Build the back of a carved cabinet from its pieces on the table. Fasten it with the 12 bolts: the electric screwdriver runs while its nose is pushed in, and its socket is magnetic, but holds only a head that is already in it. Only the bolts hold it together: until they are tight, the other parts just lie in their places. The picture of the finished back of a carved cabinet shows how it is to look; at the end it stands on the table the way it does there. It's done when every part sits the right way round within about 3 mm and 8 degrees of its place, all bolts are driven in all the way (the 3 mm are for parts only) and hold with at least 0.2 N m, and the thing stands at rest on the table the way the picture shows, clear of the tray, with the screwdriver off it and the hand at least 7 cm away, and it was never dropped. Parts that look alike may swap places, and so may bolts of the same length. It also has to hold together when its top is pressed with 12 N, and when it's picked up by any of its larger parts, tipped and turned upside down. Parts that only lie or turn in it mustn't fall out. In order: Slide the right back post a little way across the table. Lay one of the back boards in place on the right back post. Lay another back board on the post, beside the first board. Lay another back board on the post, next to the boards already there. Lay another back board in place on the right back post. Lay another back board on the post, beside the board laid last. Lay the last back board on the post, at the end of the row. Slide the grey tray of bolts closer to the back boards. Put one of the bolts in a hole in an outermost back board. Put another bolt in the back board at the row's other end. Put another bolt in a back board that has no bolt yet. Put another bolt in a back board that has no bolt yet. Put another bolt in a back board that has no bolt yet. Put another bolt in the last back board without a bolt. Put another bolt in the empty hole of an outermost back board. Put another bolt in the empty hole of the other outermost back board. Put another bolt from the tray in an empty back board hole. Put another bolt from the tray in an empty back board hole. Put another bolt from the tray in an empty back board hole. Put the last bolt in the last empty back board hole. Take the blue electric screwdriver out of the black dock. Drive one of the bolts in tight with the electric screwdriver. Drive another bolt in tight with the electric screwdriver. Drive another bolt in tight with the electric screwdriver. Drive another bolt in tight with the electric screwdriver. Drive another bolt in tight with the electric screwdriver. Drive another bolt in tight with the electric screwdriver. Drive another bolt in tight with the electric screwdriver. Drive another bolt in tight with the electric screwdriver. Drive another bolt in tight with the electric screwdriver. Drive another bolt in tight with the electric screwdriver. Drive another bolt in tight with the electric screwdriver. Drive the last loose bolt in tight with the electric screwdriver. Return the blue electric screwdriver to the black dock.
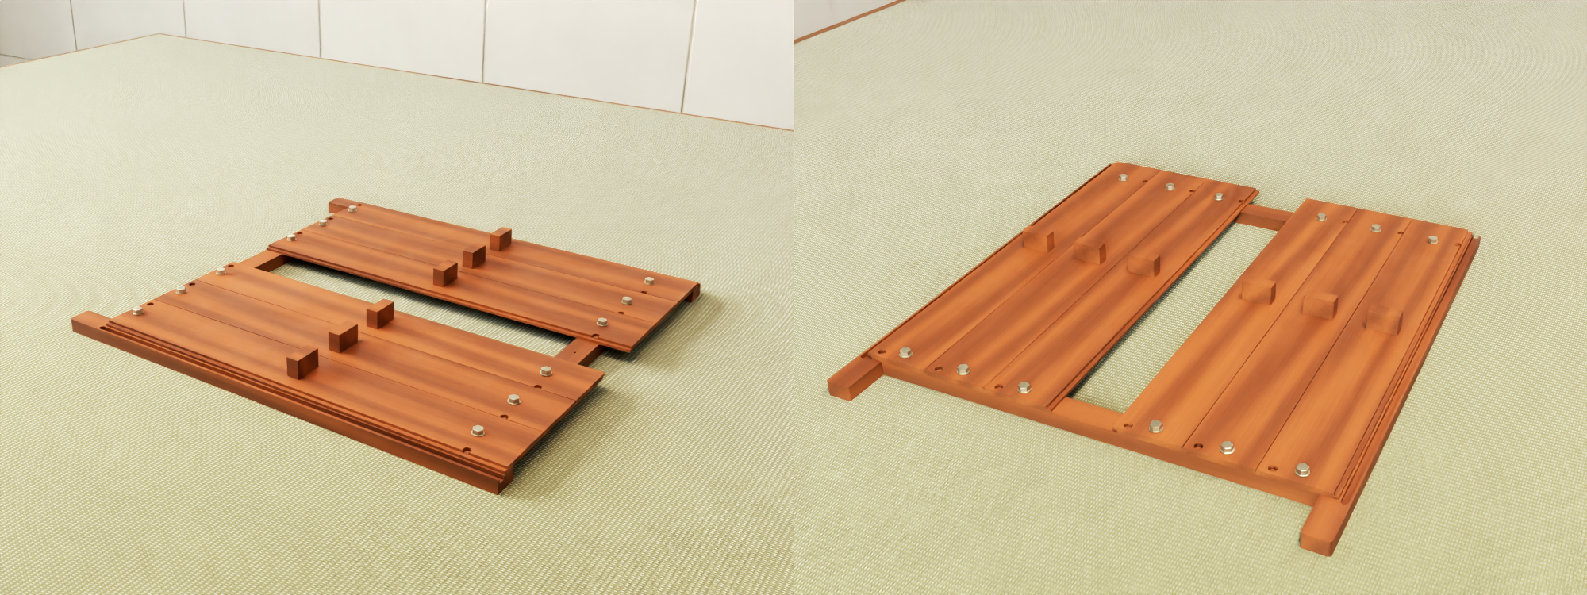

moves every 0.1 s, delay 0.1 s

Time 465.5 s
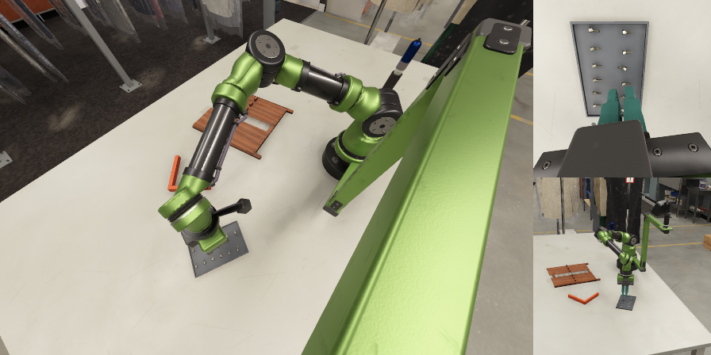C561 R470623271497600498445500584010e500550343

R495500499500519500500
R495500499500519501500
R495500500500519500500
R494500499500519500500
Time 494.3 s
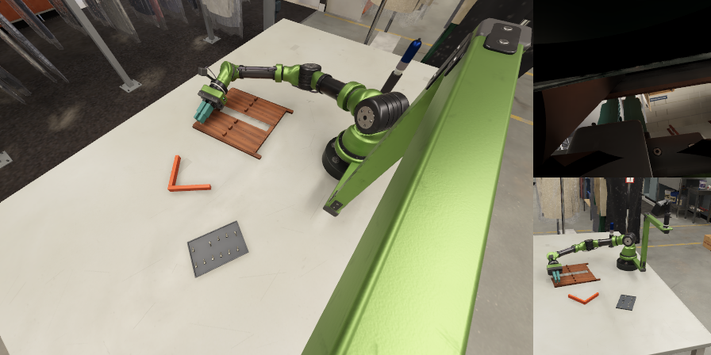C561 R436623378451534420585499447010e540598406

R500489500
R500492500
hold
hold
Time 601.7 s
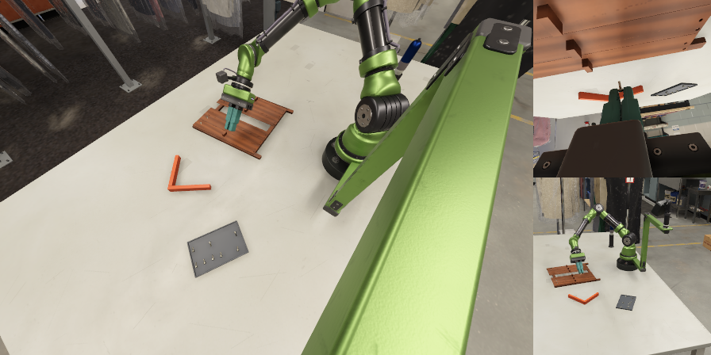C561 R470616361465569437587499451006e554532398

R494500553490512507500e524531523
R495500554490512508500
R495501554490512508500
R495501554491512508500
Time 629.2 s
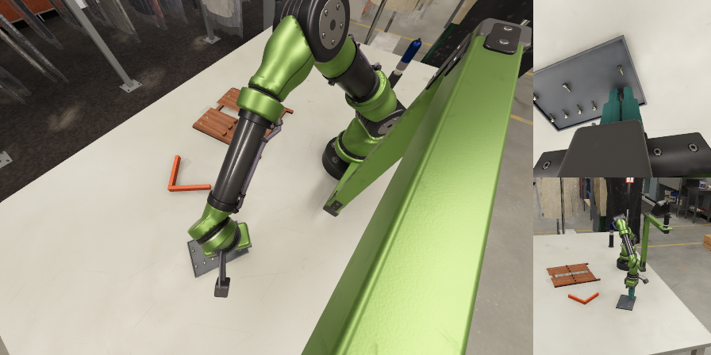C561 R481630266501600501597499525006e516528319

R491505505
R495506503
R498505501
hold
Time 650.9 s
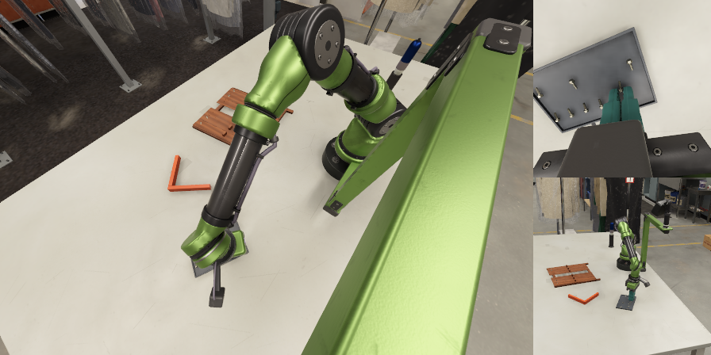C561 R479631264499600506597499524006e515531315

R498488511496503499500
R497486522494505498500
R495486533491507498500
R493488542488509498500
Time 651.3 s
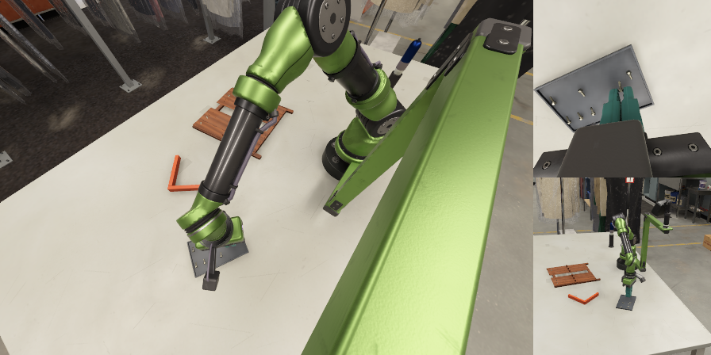C561 R478626271501600499598499519006e516527321

R491490547486511498500e508487554
R491491549485511498500
R492491549485511499500
R491491549486511500500
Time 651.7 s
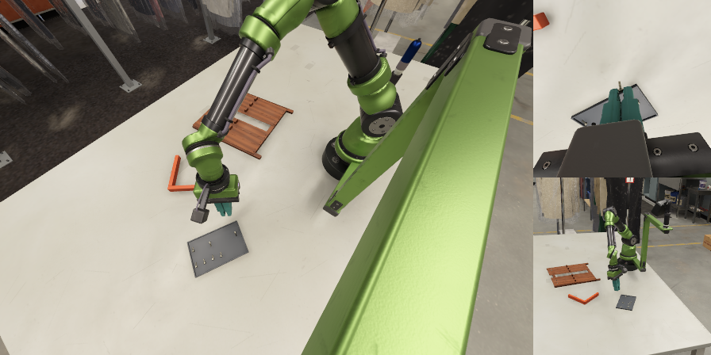C561 R474622290502597478600499504006e520521343

R490492550486511500500
R489493550485511500500
R489495550485511501500e518513554
R489496551485511502500
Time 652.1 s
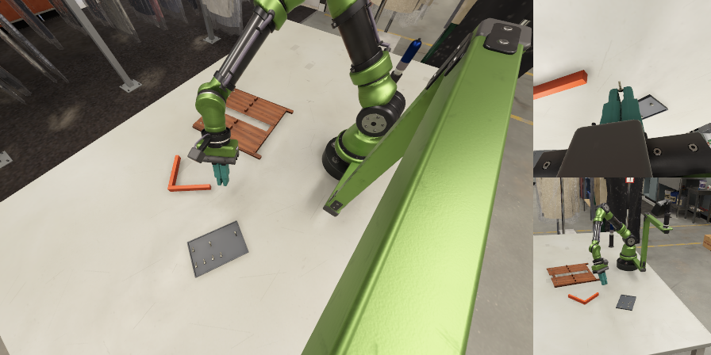C561 R470618311496590457599499488006e527521364

R490496551485511503500
R489496552486511504500
R488497552486511504500
R488498552486511504500
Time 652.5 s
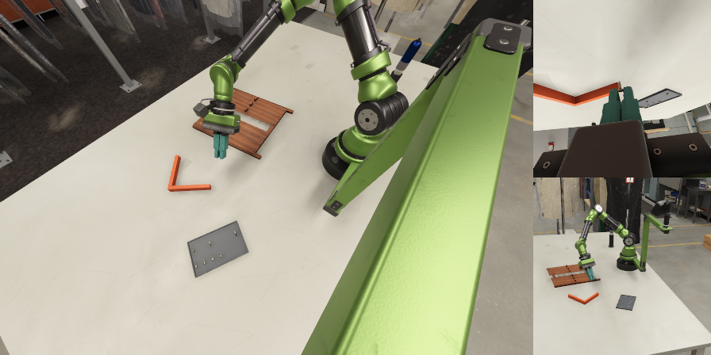C561 R465616333483579440596499472006e536529385

R489499552486511505500
R488500552486511506500e524535534
R487500552487511506500
R487501552487511507500
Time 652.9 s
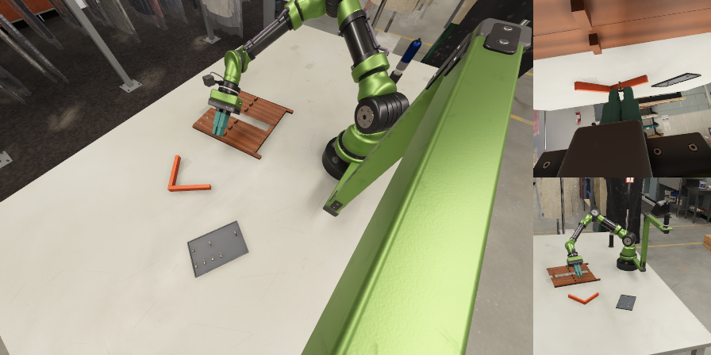C561 R460616356467562429590499457006e546542401

R488502553487511507500
R488503552488511508500e516540518
R489504549489511508500
R491507541491509507500
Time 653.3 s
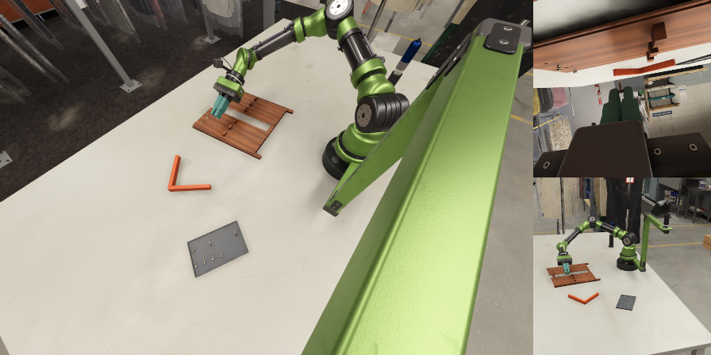C561 R454616378449544426582499443006e554557410

R493509531493507505500
R495510519496504503500
R498509509
R500506502
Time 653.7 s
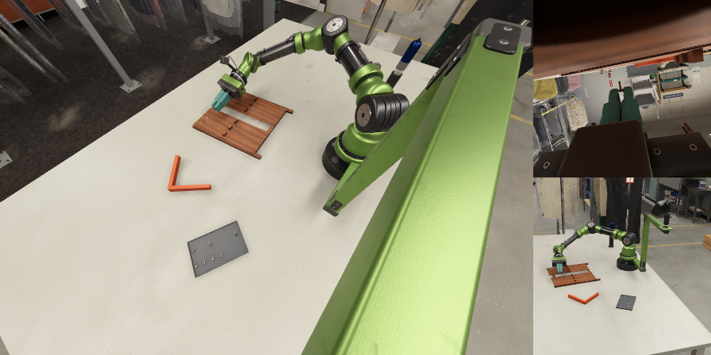C561 R452620390440534427577499436006e555569413

R500503499500500500500
hold
hold
hold
hold
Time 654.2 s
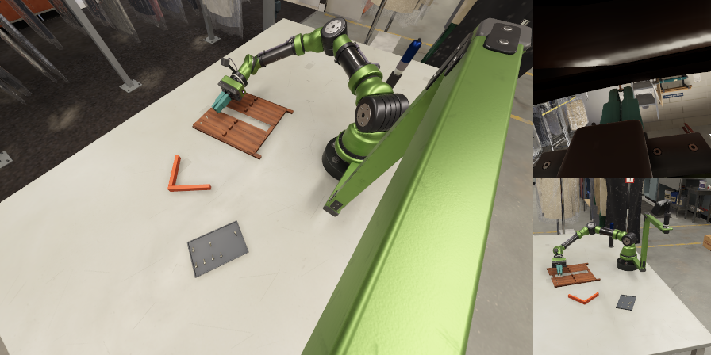C561 R452621390440534427577499436006e555571413

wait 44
R499500501
R498500502
R497501503
R496502504
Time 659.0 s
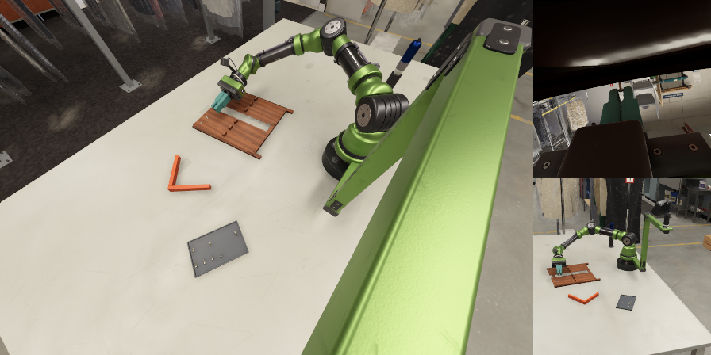C561 R451621390440534427577499436006e555571413

R495502504
R495501504
R495501504
R495502504
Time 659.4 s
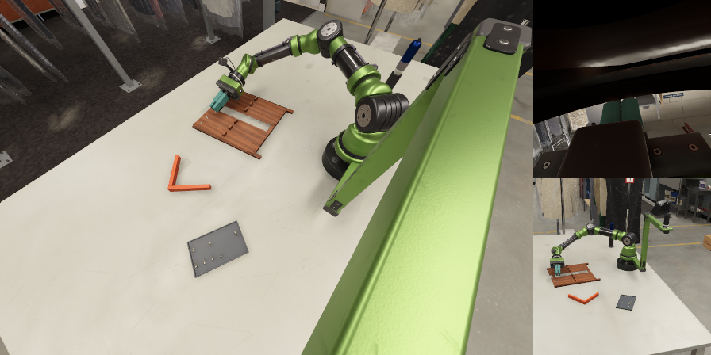C561 R449622392440534427577499436006e552572412

R495502504
R495501504
R495501504
R495502504
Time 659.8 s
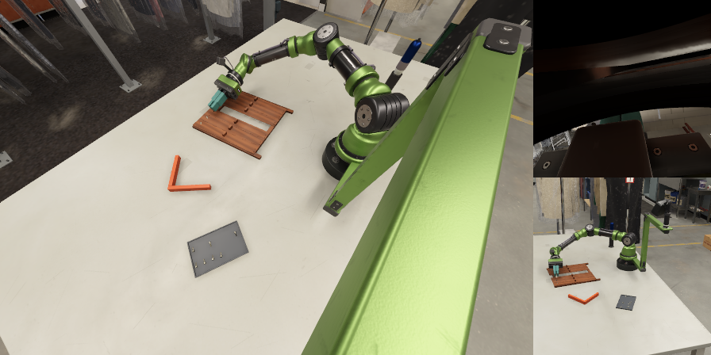C561 R447622393440534427577499436006e550573412

R497502503
R498503502
R499503501
R499502501
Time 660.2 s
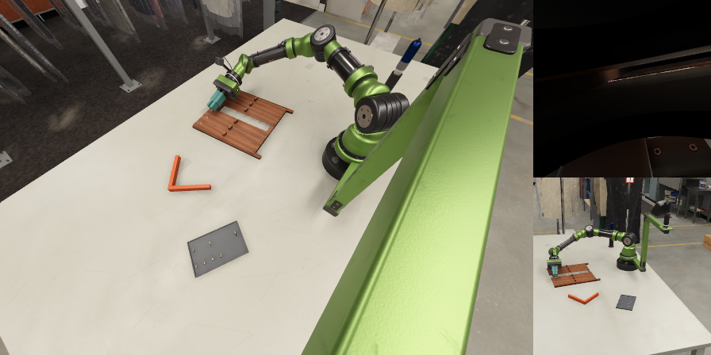C561 R446623395440534427577499436006e548574411

R500502501
R500502500
R500502500
R500502500
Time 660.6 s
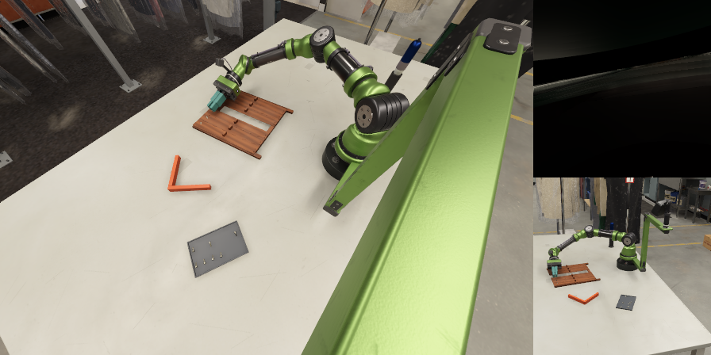C561 R446624395440534427577499436006e547575411

R500502500
R500502500
hold
hold
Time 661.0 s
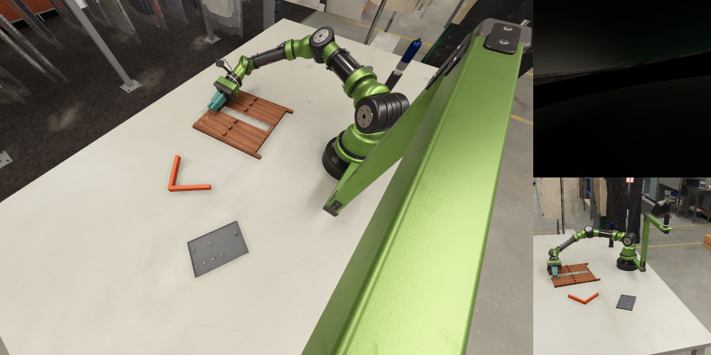C561 R446625395440534427577499436006e547575411

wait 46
R500500500500500500514
R500500500500500500504
hold
R500497499
R500494499
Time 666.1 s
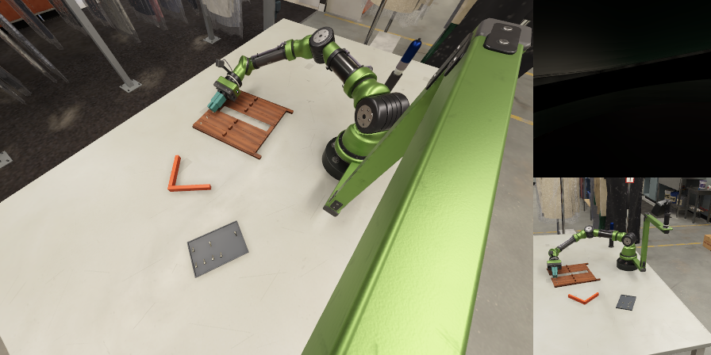C561 R446625395440534427577499436007e547576411

R501490494501499499500
R502487486503497498500
R504486473505495496500e502478498
R506488462508492494500
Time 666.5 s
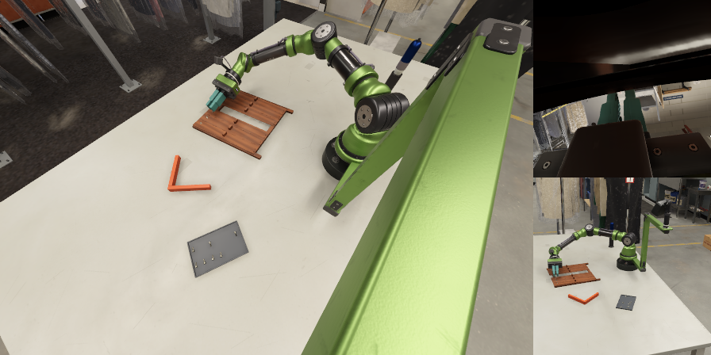C561 R446621392442536427578499438010e548571411

R507492454510490493500
R508494449510489493500
R509496447511489493500
R509496447512489494500
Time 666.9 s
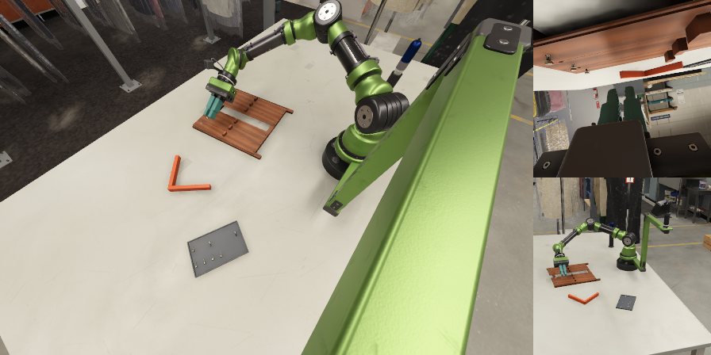C561 R449617373456551426586499449010e545558407

R509497448512489494500e483469479
R509498450512489494500
R509498449512489495500
R509499449513489496500
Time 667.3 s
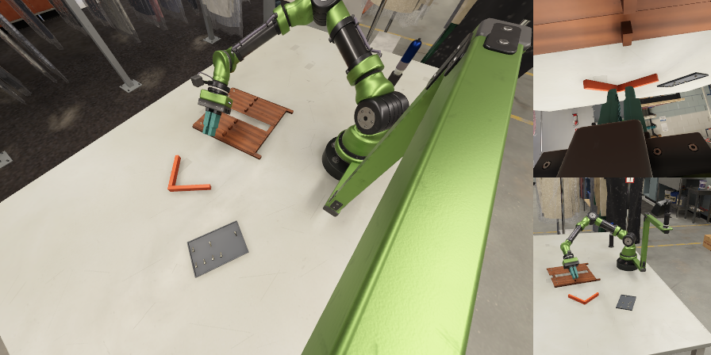C561 R453616351473567431593499463010e538544398

R508500448513489496500
R508500448513489496500
R508501449513489497500e479483462
R507502451513489498500
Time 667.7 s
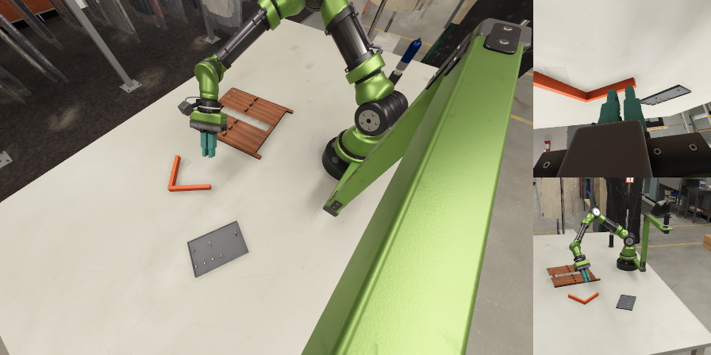C561 R457616329488581442598499478010e529533383

R507503451513488499500
R506503451513489499500
R506504451513489499500
R507504451513489500500
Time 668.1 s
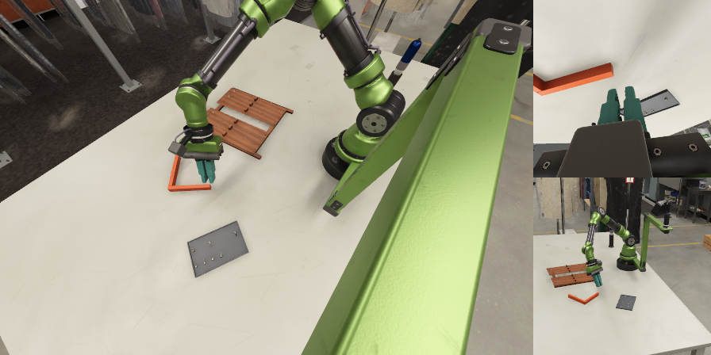C561 R460618308499591458600499495010e520527365

R507505451514489501500
R506506450514489501500
R506506450513489502500
R506506451513489503500e490512452
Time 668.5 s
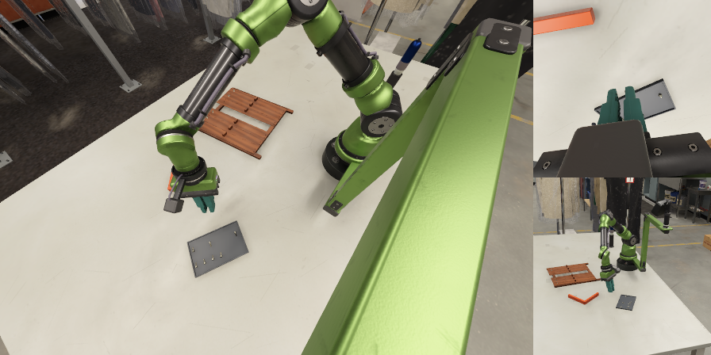C561 R463620287504597478599499511010e514527343

R506506454512490503500
R504506459510491502500
R503504469507493502500
R502503481505496502500
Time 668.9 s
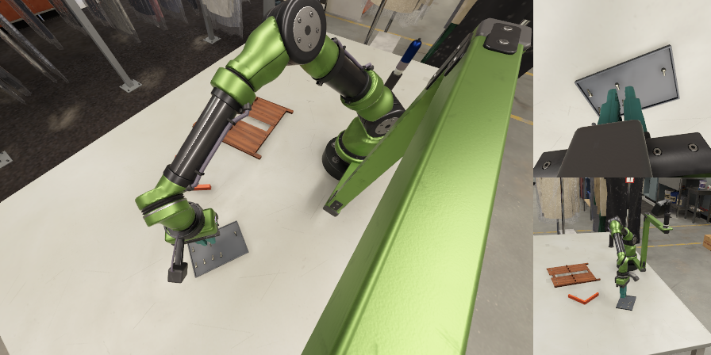C561 R465622267502600496597499526010e511533323

R501501490503498501500
hold
hold
hold
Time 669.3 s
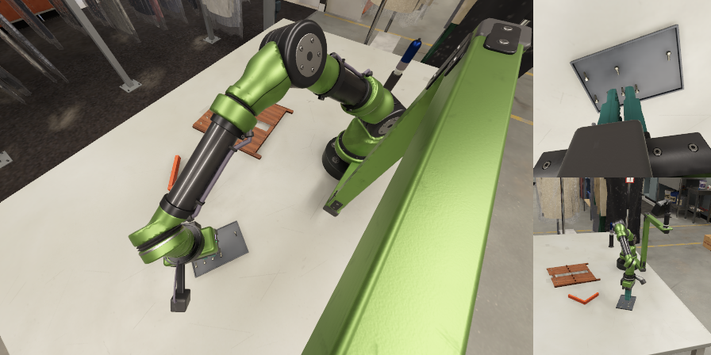C561 R466623262501600501596499530010e511535317

hold
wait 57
R500503498
R501507496
R502512494500499500500
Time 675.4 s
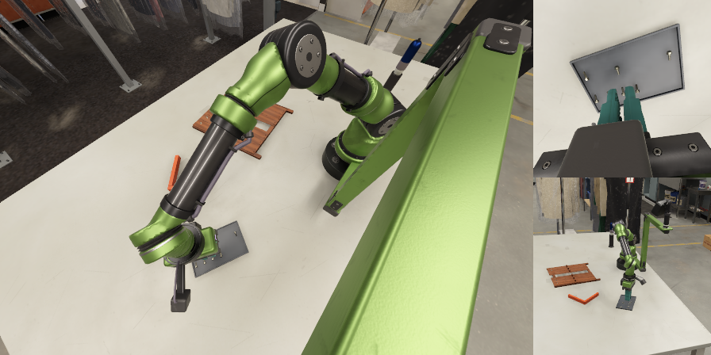C561 R466624261501600501596499530010e511536317

R502516492
R502515493
R501511497
R500507499
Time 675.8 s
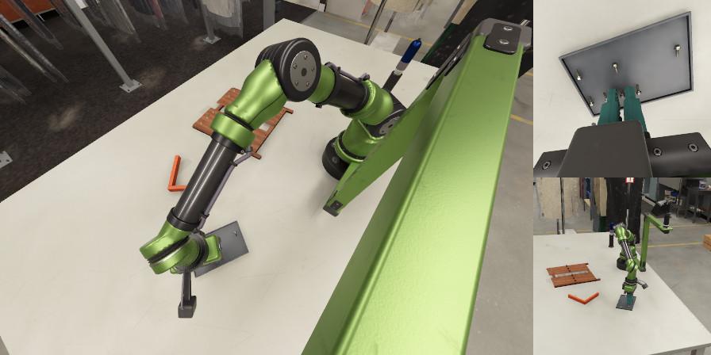C561 R467630259501600501595499530010e510539314

R500505500
hold
hold
hold
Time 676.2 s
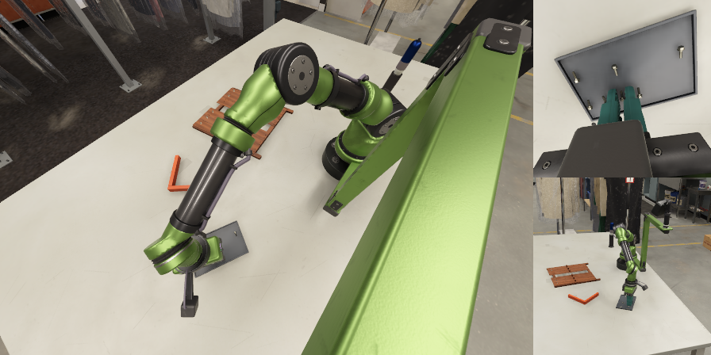C561 R467632259501600501595499530010e509540314

R500500500500500500490
hold
hold
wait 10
R500498500
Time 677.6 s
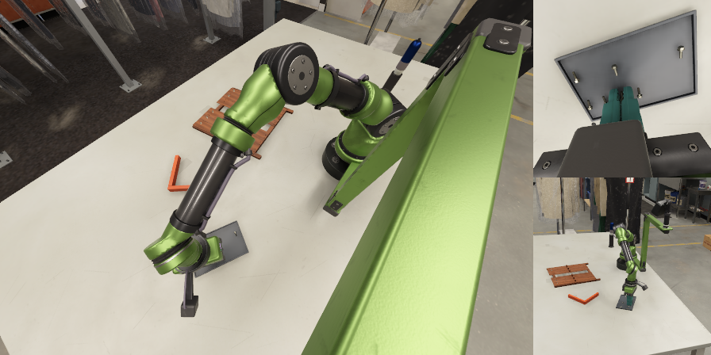C561 R467632259501600501595499530006e509540314

R499495500
R494493503
R489492508
R484495513
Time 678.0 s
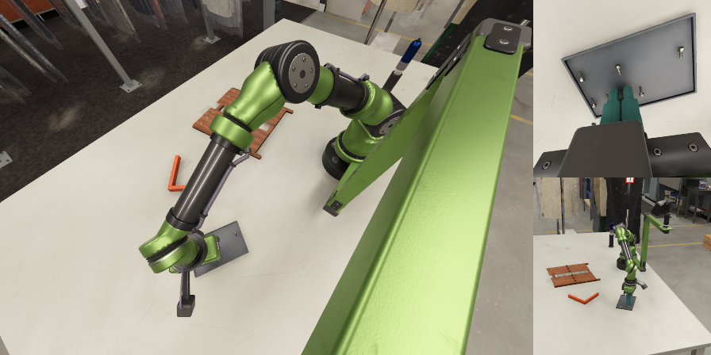C561 R465629259501600501595499531006e509540314

R481500515
R484504512500501500500
R491507507
R496507503500500501500
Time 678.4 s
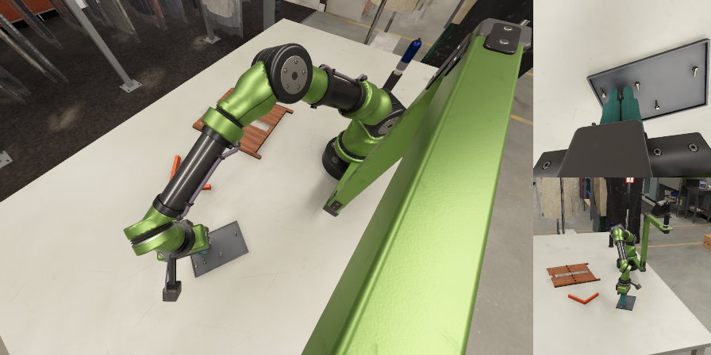C561 R459630265501600500595499530006e507541316

R498505501
R500503500
hold
hold
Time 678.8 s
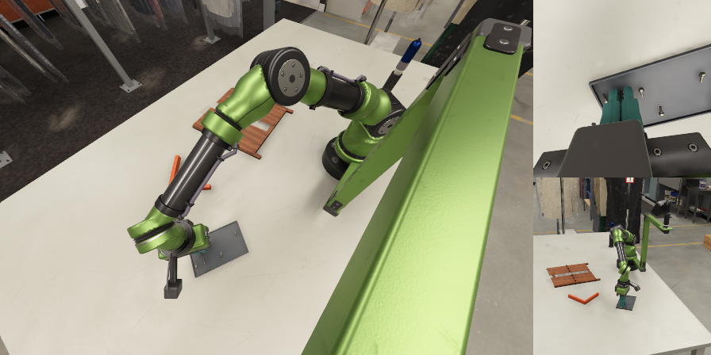C561 R458632265500600500595500530006e507542316

R500500500
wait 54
R500500500500500500514
R500500500500500500504
hold
R500498500
R500496500
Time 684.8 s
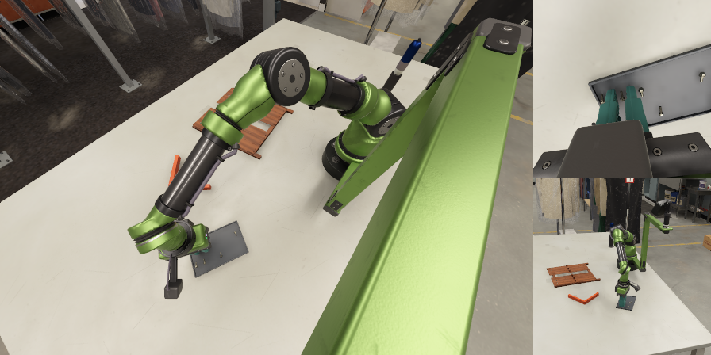C561 R458632265500600500595500530010e507542316

R499491501
R499487502501500500500
R498485505502500500500
R498486507503500501500
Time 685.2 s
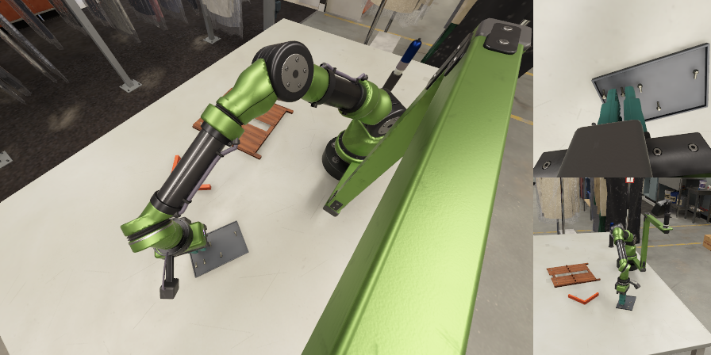C561 R458627266500600501595499530010e508541316

R498489507503500501500
R499493505502500501500
R499497503
R499499501501500500500
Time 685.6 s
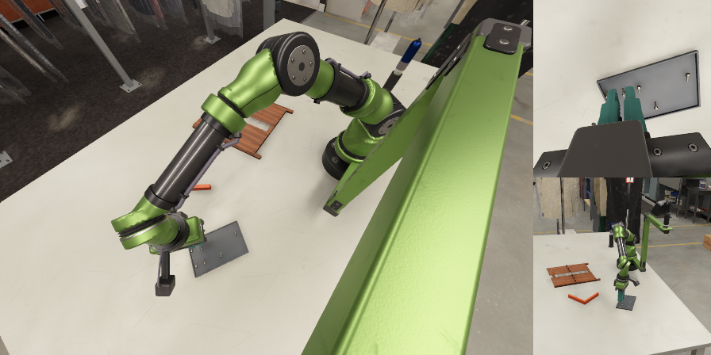C561 R457623268499600505595500530010e509538317

R500500500
hold
hold
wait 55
R500502498
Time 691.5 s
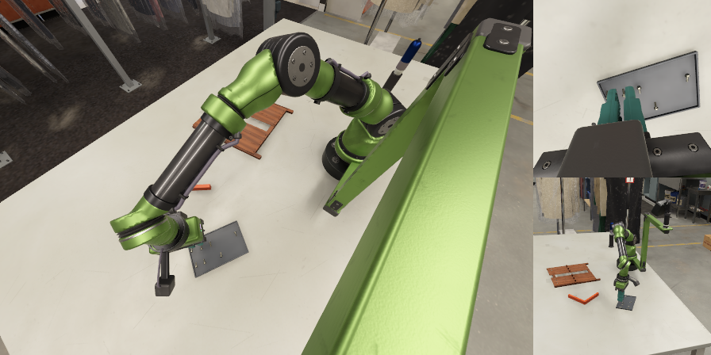C561 R457623268499600505595499530010e509538316

R501504495
R503509491
R505514487e496510494
R505516487
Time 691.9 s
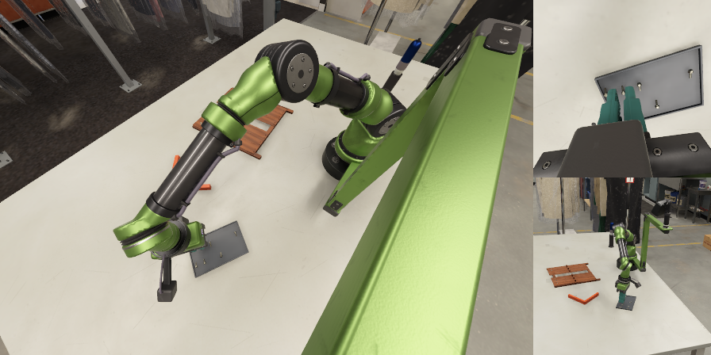C561 R458626266499600505595499530010e509539315

R503513490
R501509495
R500506498
R500504500
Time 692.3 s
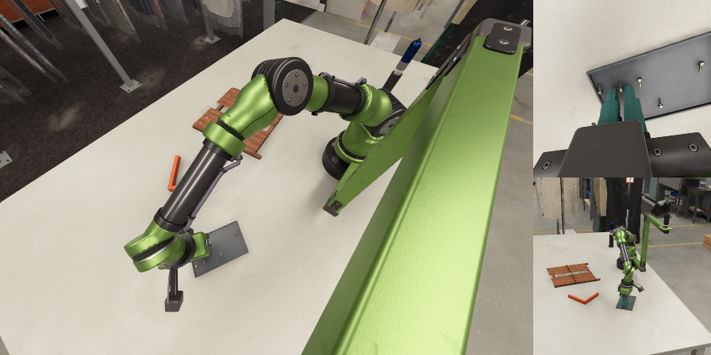C561 R459631262499600506595499530010e508543312

hold
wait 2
R500500500500500500490
hold
hold
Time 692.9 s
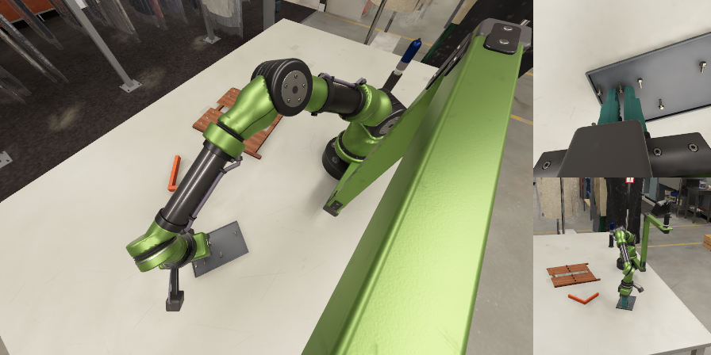C561 R459632262499600505595499530010e508544312

hold
hold
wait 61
R500497500
R500494502500501500500
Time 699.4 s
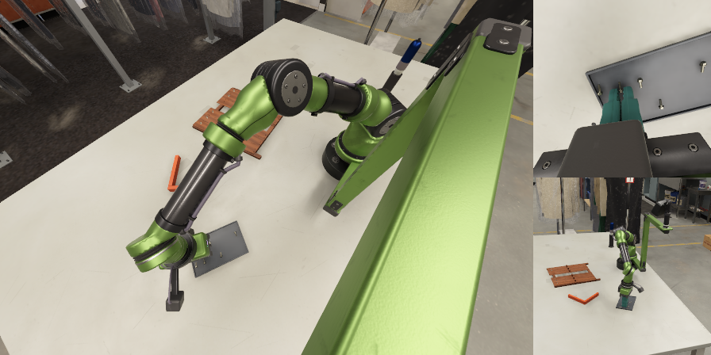C561 R459632262499600505595499530006e508544312

R498490507498502499500
R496487514495504498500
R494486525492507498500
R492488535490509498500
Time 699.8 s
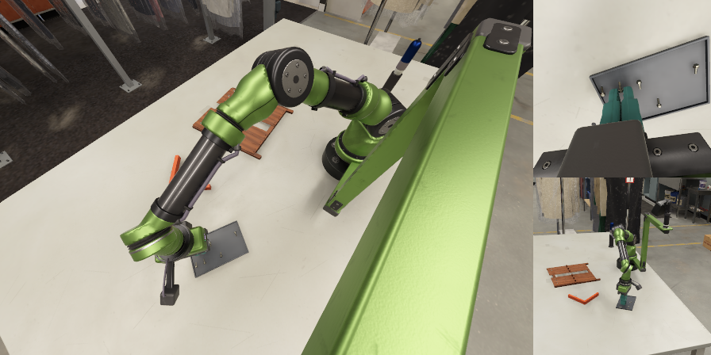C561 R458628265500600502596499527006e508541316

R490490542488511497500
R489491546487512497500
R488492548487512498500
R488492548487512499500e507495550
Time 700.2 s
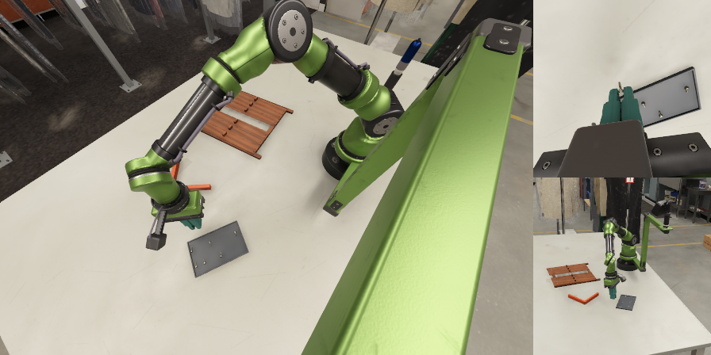C561 R454623282503599485599499512006e508534335

R490492549487511500500
R491492550488511500500
R492493550488511500500
R493495550488511501500
